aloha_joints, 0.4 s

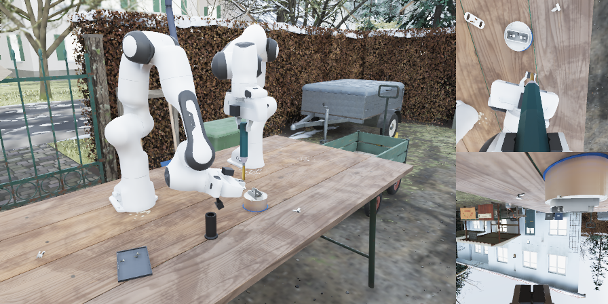R joints 32 10 -20 157 121 71 -166, 447 -136 909, 37 90 -24, -92 38 0, 2. L joints 40 12 12 98 -3 70 -44, 452 -127 1125, 1 0 -100, 99 -13 1, 28. Camera 1232 -954 1387, -69 66 -30, 69 72 0
[0.699, 0.215, 0.213, 1.712, -0.050, 1.213, -0.775, 0.35, 0.565, 0.168, -0.345, 2.737, 2.118, 1.244, -2.893, 0.02]

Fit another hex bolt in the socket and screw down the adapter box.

[0.697, 0.218, 0.217, 1.712, -0.050, 1.212, -0.802, 0.00, 0.565, 0.167, -0.345, 2.737, 2.118, 1.243, -2.893, 0.00]
